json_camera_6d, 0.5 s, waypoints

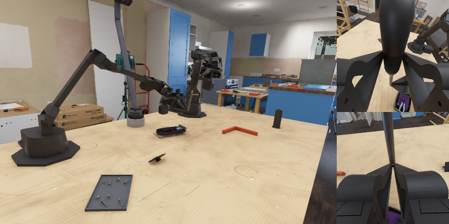R 80 -6 891, 60 63 -49, -71 14 -69, 2. L 116 -149 835, -63 46 -62, -77 -33 54, 32. Camera 337, 4 -97 -23
{"right": {"position": [0.080, -0.006, 0.891], "rotation": [0.367, -0.767, -0.526, -0.707, 0.137, -0.694], "gripper": 0.002}, "left": {"position": [0.116, -0.149, 0.835], "rotation": [-0.039, -0.823, -0.567, -0.774, -0.334, 0.537], "gripper": 0.032}}

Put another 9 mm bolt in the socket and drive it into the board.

{"right": {"position": [0.080, -0.007, 0.890], "rotation": [0.429, -0.784, -0.449, -0.512, 0.198, -0.836], "gripper": 0.000}, "left": {"position": [0.113, -0.150, 0.836], "rotation": [-0.122, -0.851, -0.510, -0.609, -0.342, 0.716], "gripper": 0.027}}
